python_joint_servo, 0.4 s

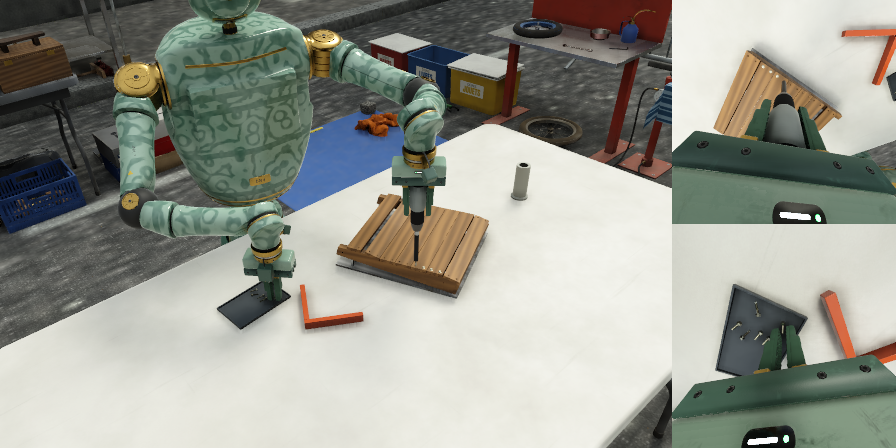R joints 60 19 -71 85 90 -111 127, 485 -82 20, -1 0 -100, 53 85 0, 9. L joints 83 33 -63 75 120 -131 55, 584 241 215, 0 0 -100, -50 -87 0, 36. Torso joints 303. Base. Camera 1468 -292 893, -77 30 -57, 40 92 -6
right.servo_j([1.051, 0.331, -1.233, 1.477, 1.570, -1.935, 2.221])
right.gripper.move(0.009)
left.servo_j([1.453, 0.574, -1.097, 1.317, 2.101, -2.293, 0.965])
left.gripper.move(0.036)
torso.move(0.303)
base.move(0.000, 0.000, 0.000)

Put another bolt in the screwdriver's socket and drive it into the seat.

right.servo_j([1.048, 0.334, -1.233, 1.479, 1.568, -1.933, 2.219])
right.gripper.move(0.007)
left.servo_j([1.449, 0.574, -1.100, 1.325, 2.098, -2.288, 0.970])
left.gripper.move(0.026)
